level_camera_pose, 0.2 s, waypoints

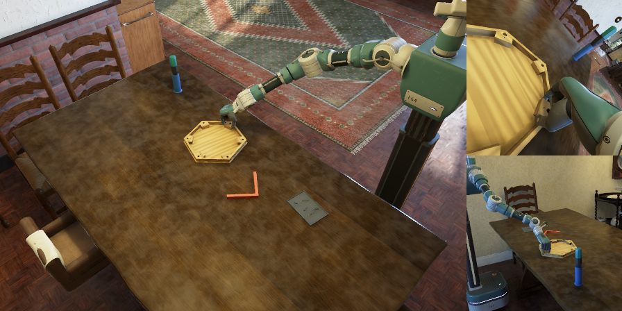R -50 1225 1372, 2 100 1, -84 1 54, 18, tips 15 23 124, 15 68 125, 6 45 62, -10 43 56, -22 42 51. Base. Camera 2011, -1 72 69, 100 2 0
R487806593502600501416501554018t500500500i500500500m500500500r500500500l500500500 B500500500

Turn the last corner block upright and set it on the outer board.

R487807593502600501416501554003t500508498i501491498m500500501l501499501 B500499500
